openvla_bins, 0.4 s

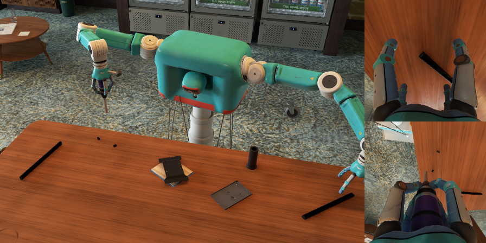R -360 -141 1724, 0 81 59, -90 25 -35, 27, tips 0 -18 123, 20 0 122, 0 23 122, -20 0 122. L 701 264 1523, -9 83 55, 47 52 -71, 126, tips 0 73 123, 73 0 123, 0 -72 123, -73 0 123. Base. Camera 1156, 1 -81 -58

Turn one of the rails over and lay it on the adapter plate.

128 128 128 128 128 128 25 128 128 128 128 128 128 128 128 128 128 128 128 117 111 109 127 141 135 244 128 122 128 122 128 128 128 134 128 134 128 128 128 128 128
